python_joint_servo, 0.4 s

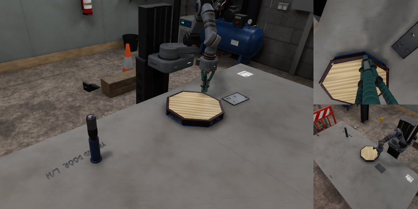R joints -61 94 27 106 -15 55 145, 435 -57 62, -1 0 -100, 21 98 0, 8. Torso joints 633. Base. Camera 1182 -1118 715, -63 58 -52, 66 75 4
arm.servo_j([-1.069, 1.645, 0.475, 1.843, -0.257, 0.962, 2.524])
arm.gripper.move(0.008)
torso.move(0.633)
base.move(0.000, 0.000, 0.000)

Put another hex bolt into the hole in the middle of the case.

arm.servo_j([-1.062, 1.635, 0.456, 1.837, -0.266, 0.992, 2.517])
arm.gripper.move(0.009)
